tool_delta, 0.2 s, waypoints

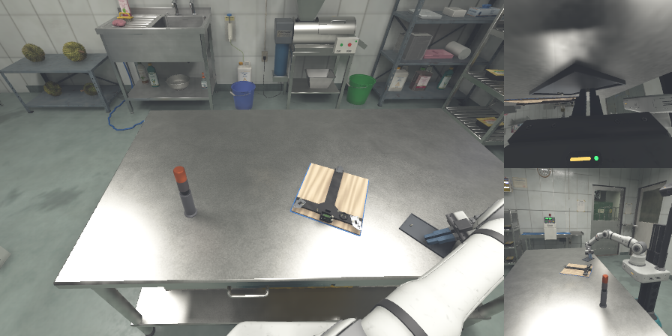R 582 713 418, -82 57 2, -3 0 -100, 6. Base. Head 0 43. Camera 731, 0 69 73, 100 0 0

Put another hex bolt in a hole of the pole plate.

R501500502500501500499 B500500500
